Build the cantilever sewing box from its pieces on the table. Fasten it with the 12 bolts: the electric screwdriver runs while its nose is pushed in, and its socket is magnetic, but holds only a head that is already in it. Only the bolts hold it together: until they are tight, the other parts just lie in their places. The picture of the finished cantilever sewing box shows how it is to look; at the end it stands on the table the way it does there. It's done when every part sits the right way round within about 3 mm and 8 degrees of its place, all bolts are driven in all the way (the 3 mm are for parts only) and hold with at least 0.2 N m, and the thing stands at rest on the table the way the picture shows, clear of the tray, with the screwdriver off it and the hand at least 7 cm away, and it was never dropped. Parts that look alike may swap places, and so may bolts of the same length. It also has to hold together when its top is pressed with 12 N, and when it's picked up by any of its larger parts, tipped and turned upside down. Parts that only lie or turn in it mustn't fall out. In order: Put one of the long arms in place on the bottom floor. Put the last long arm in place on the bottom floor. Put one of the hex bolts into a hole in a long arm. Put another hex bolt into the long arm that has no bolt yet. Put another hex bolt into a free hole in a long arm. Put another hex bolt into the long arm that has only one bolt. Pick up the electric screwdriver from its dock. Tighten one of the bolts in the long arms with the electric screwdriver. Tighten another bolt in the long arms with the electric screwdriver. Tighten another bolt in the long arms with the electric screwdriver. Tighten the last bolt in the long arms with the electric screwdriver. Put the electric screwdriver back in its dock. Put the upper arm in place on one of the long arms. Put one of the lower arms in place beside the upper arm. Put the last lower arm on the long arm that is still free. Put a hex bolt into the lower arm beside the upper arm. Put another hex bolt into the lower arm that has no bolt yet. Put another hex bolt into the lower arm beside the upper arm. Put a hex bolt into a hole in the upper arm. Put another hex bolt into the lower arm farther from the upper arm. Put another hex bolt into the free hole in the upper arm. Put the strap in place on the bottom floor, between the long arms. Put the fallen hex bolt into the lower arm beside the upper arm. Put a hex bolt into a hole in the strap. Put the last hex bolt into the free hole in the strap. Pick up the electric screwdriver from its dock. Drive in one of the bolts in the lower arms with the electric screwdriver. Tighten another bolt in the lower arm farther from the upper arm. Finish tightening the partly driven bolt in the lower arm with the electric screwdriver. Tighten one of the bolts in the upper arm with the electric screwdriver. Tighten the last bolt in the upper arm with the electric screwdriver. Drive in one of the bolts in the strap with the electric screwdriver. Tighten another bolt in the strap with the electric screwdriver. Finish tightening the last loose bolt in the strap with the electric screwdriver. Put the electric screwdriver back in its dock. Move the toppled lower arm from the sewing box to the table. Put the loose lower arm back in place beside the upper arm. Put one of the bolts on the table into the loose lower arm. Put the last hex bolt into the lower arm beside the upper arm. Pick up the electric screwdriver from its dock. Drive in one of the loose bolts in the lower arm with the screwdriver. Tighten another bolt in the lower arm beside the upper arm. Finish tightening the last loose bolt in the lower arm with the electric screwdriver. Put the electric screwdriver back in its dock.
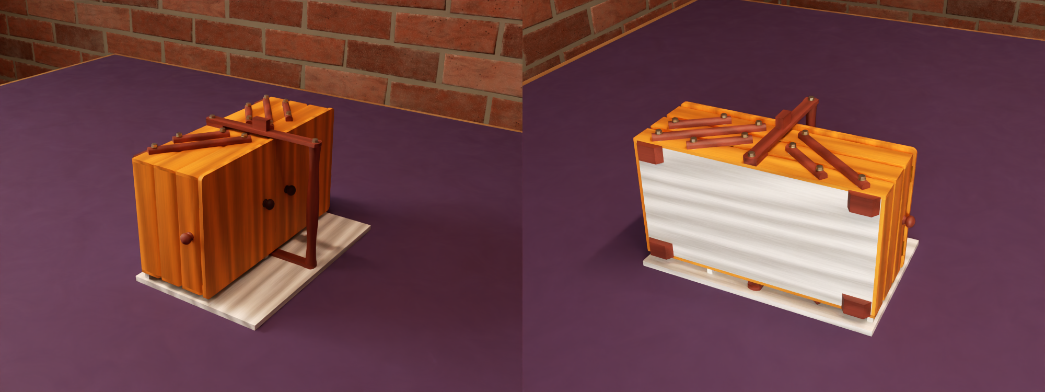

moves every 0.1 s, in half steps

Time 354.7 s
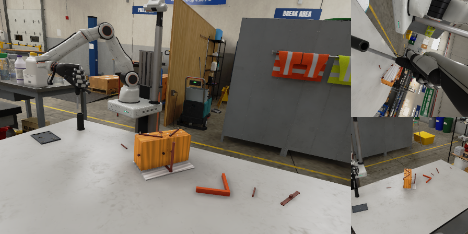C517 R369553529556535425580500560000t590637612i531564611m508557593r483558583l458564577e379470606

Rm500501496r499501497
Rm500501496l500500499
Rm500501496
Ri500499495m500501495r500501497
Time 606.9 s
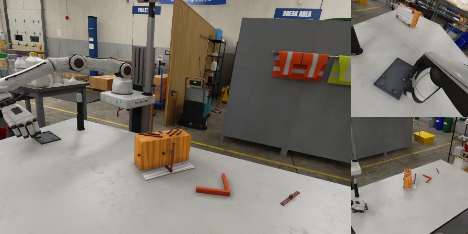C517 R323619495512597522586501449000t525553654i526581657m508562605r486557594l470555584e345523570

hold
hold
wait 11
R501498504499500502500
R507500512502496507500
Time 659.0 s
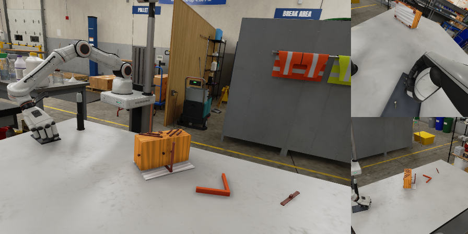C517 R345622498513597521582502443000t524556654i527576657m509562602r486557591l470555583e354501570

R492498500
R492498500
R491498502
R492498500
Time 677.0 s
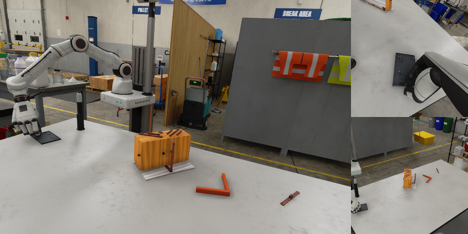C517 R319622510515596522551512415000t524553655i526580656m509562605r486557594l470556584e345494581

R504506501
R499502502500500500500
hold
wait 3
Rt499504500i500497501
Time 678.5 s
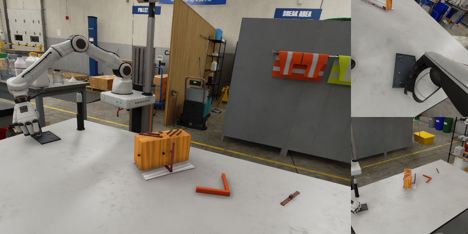C517 R321622509515596523551512415000t524556654i526577656m509562603r486557592l470556583e346494580

hold
hold
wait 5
Rt500499500i500501500
Rt500498500i500502500
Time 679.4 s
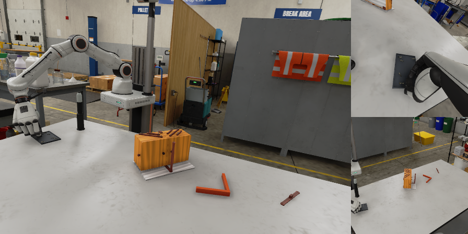C517 R321622509515596523551512415000t524556654i526578656m509562602r486557591l470556582e346494580

hold
Ri499502500m500500501r500500501l500500501
R500496500498502499500t500499500m500500502r500500502l500500502
R492488500489504493500
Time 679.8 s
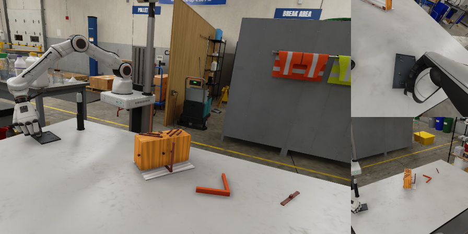C517 R321622509515596522551512415000t524554654i526580656m509562603r486557591l470556582e346494581

R484482498482504489500m500500502r500500502
R479484494486504492500l500500501
R481490493
R489496495
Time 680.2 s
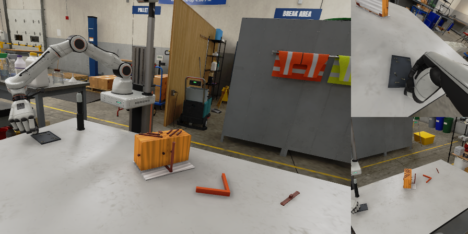C517 R317619507520597513548502413000t524553654i526580656m509562605r486557594l470555584e343495583

hold
hold
hold
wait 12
R503498503
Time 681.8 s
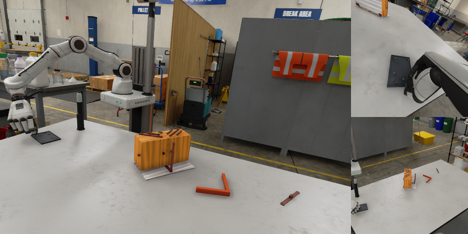C517 R317619506520597513548502412000t524553654i526580656m509562605r486557594l470555584e343496583

R513500507507496504500
R522504510513492507500
R525508508513492507500
R517512506511492507500
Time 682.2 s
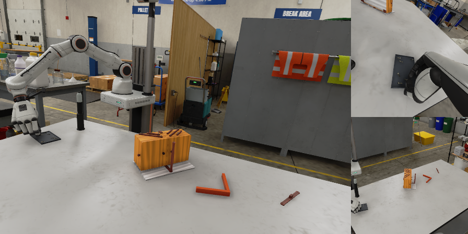C517 R320620508515596521552510415000t524553654i526580656m509562605r486557594l470555584e345494581

R509512504
R503508503
hold
R499500502
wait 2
Ri500500501
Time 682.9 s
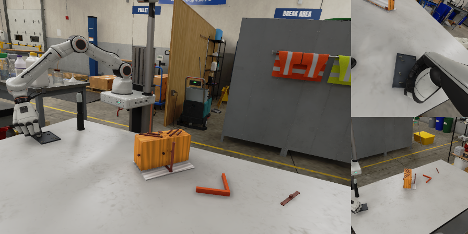C517 R321622509514596523553512416000t524553654i526580656m509562605r486557594l470555585e346495580

Rt500503501i500498501
Rt500504501i500496501
Rt500504500i500495500
Rt501500500i500498500
R501498502t500501499i500499499m500500499r500500498l500500499
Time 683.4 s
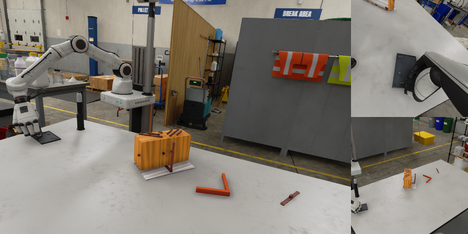C517 R321622509514596523553512416000t524556655i526577657m509562605r486557594l470555585e346495580

R501494502m500500497r500500497l500500498
R502490501t500502499i500499499l500501497
R500486500m500500497r500501498
R499486502r500501498
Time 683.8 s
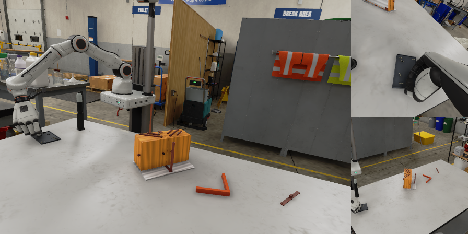C517 R321621509514596523553512416000t524556655i526577657m509562602r486557591l470556582e346494580

R499486502
R501488502
R502492501l501500499
hold
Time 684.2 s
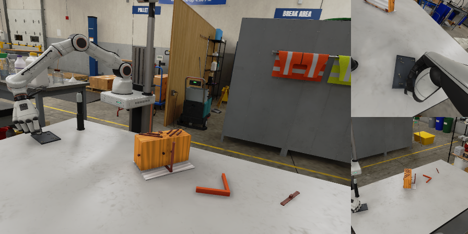C517 R321619509514596523553512416000t524556655i526577657m509562601r486558590l470556581e347493581

hold
hold
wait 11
R508492500500498500500
R520484495499496498500
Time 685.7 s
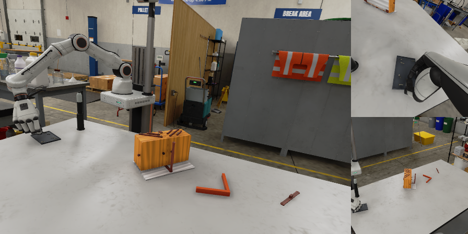C517 R322618508514596523554512417000t524556655i526577657m509562601r486558589l470556581e347493581

R534478490499492498500
R547478487499488498500
R560478484497486497500
R572478484495484495500
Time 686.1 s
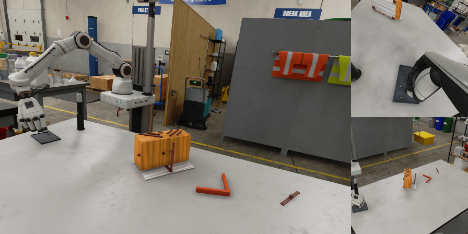C517 R333613505514597522562509422000t524556655i526577657m509562601r486558589l470556581e351489579

R584476480495482495500
R591472476495480497500
R593470475495480497500
R595468475493480496500
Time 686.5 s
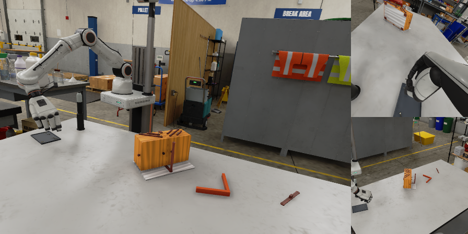C517 R353607499512597520573505432000t524556655i526577657m509562601r486558589l470556581e360484576

R593470476492480498500
R592470478492482498500
R592470480492482498500
R590470480492482500500
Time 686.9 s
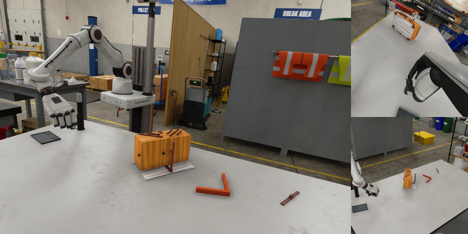C517 R374601494509598516583501444000t524556655i526577657m509562601r486558589l470556581e370479575

R592470480490482499500
R593474483490482499500
R596472481489482501500
R596472481487484503500
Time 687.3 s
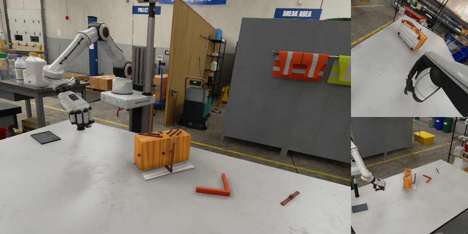C517 R392596490506599511589500454000t524556655i526577657m509562601r486558589l470556581e381475575

R596466479487484503500
R594464481487484503500
R592466480485484502500
R593468485485484502500
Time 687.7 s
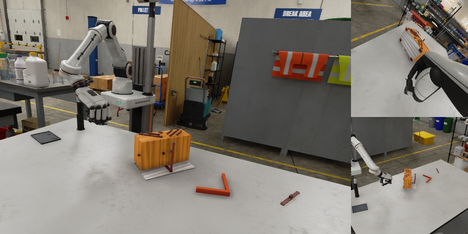C517 R413589484502600501594499466000t524556655i526577657m509562601r486558589l470556581e391470576

R593470485483486504500
R595470483483486504500
R595472483483486504500
R595474483481486503500
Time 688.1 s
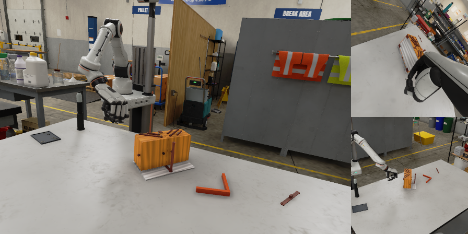C517 R436583479498599487598499478000t524556655i526577657m509562601r486558589l470556581e401467579

R593474485481488501500
R593474483481488501500
R593474485481488501500
R597476486479488501500
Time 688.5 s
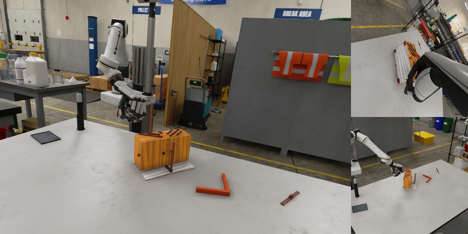C517 R455578475497597475599499486000t524556655i526577657m509562601r486558589l470556581e409466580

R598478488479488501500
R598484488481488501500
R591488491482488499500
R582494494482488499500
